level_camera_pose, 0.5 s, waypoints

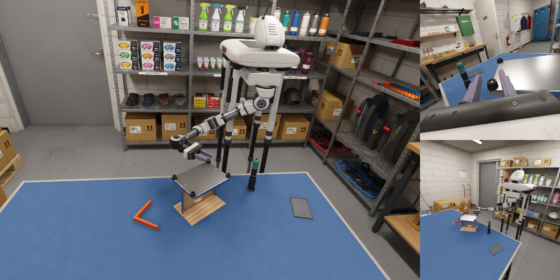R 34 724 1063, 83 3 -56, -56 -1 -83, 38. Base. Camera 1700, 3 50 87, 100 -7 0
R509681516583503444444499417038 B500500500

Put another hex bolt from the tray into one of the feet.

R509680515568557455445500417038
